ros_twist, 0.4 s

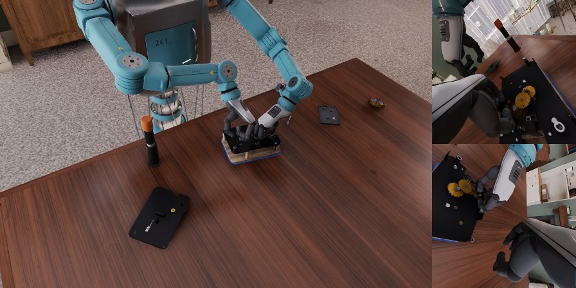R 544 9 906, 19 -48 -86, 78 60 -16, 7, tips 18 31 107, 18 62 108, 7 44 74. L 527 148 828, 1 -11 -99, -7 99 -11, 9, tips 18 -30 106, 18 -64 108, 6 -43 74. Base. Camera 1174 -472 1698, -59 38 -72, 54 84 0

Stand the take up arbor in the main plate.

right_twist: {linear: {x: 0.000, y: 0.000, z: 0.000}, angular: {x: 0.00, y: 0.00, z: 0.00}}
right_gripper: {position: 0.007}
right_thumb: {thumb_x: 0.000, thumb_y: 0.000, thumb_z: 0.000}
right_index: {index_x: 0.000, index_y: 0.000, index_z: 0.000}
right_middle: {middle_x: 0.000, middle_y: 0.000, middle_z: 0.000}
left_twist: {linear: {x: 0.000, y: 0.000, z: 0.081}, angular: {x: 0.00, y: 0.00, z: 0.00}}
left_gripper: {position: 0.009}
left_thumb: {thumb_x: 0.000, thumb_y: 0.000, thumb_z: 0.000}
left_index: {index_x: 0.000, index_y: 0.000, index_z: 0.000}
left_middle: {middle_x: 0.000, middle_y: 0.000, middle_z: 0.000}
cmd_vel: {linear: {x: 0.000, y: 0.000}, angular: {z: 0.000}}
